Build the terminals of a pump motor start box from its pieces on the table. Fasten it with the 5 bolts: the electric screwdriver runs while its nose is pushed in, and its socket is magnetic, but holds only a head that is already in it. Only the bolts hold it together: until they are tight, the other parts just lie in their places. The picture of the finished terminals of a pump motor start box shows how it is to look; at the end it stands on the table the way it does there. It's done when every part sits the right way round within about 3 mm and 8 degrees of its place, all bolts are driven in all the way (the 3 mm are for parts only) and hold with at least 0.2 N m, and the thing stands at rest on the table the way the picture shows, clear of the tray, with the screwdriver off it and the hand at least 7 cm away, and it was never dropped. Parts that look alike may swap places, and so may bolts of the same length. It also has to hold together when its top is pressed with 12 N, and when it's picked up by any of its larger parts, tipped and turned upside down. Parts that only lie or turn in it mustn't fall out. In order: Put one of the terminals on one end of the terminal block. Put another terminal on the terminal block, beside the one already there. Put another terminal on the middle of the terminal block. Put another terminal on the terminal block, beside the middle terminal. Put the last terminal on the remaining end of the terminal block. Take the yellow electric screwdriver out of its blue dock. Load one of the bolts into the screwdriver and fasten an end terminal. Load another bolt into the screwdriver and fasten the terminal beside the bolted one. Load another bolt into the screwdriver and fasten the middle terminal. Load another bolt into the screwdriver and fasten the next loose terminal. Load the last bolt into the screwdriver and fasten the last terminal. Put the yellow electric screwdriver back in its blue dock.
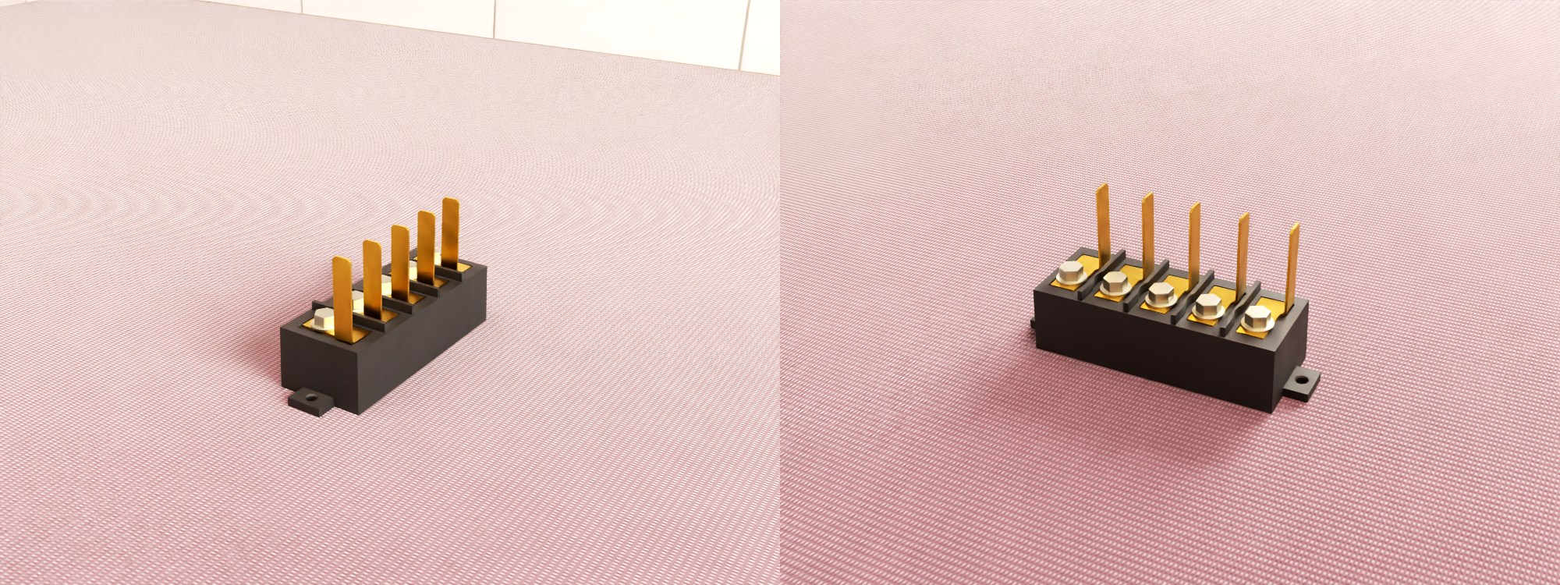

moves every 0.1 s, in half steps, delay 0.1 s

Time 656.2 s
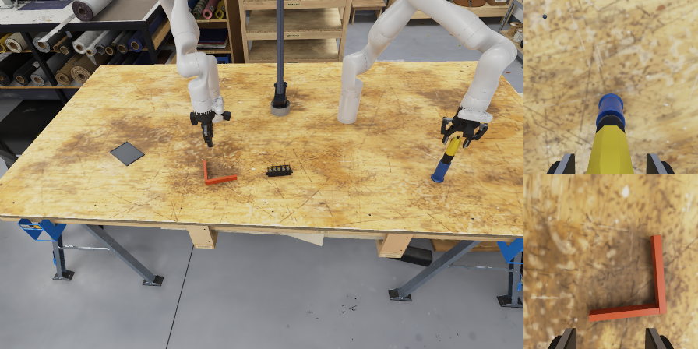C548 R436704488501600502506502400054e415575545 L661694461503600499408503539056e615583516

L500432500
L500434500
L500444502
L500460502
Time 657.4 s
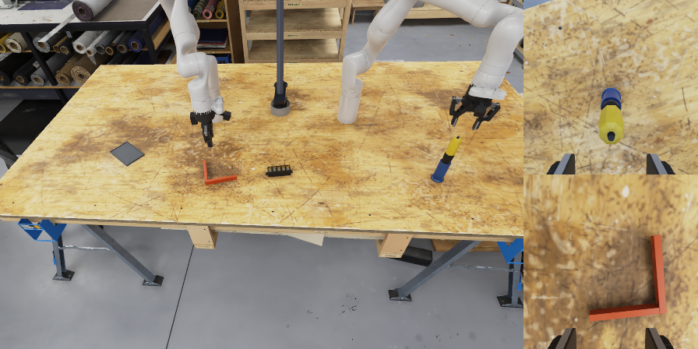C548 R436704488501600502506502400054e415575545 L661677461503600499408503539056e613580521

hold
hold
hold
hold
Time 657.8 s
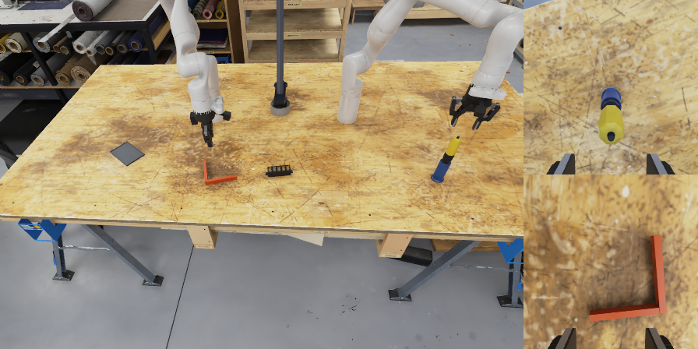C548 R436704488501600502506502400054e415575545 L661677461503600499408503539056e613580520

done
